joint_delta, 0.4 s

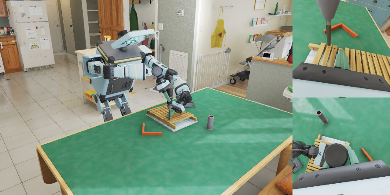R joints 125 11 -94 66 -99 64 -147, 694 -5 218, 46 22 -86, 43 -90 0, 36. L joints 99 14 -83 40 -43 63 -90, 651 23 60, -4 -85 -53, -100 4 0, 0. Torso joints 386. Base. Camera 1716 -1017 804, -73 57 -37, 62 78 0

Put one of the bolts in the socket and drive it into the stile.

R499496501490501500494490 L500500499501499499500500 B500500500
